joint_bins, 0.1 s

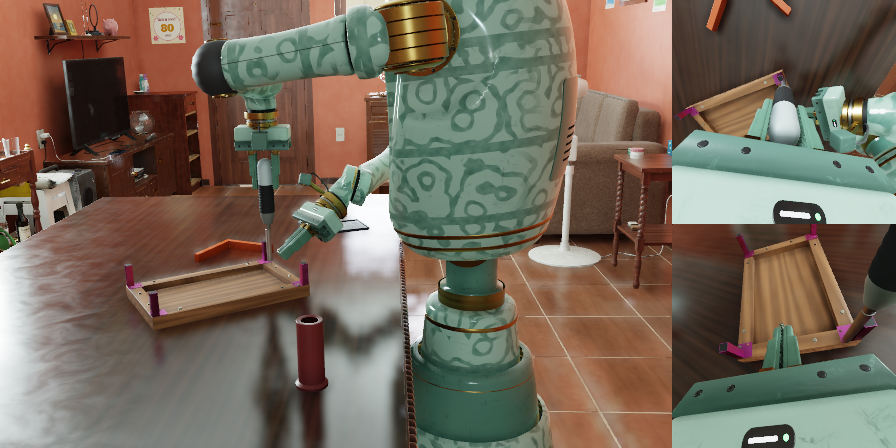R joints 36 31 -83 109 6 -41 -122, 378 32 67, 50 66 -57, 79 -61 -1, 2. L joints 88 9 -96 88 112 -97 38, 443 -23 199, 1 -3 -100, -95 -30 0, 32. Torso joints 369. Base. Camera -227 1250 483, 36 -90 -26, -93 -37 -3

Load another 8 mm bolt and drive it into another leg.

126 127 128 122 123 134 128 1 128 128 128 128 128 128 128 52 128 128 128 128
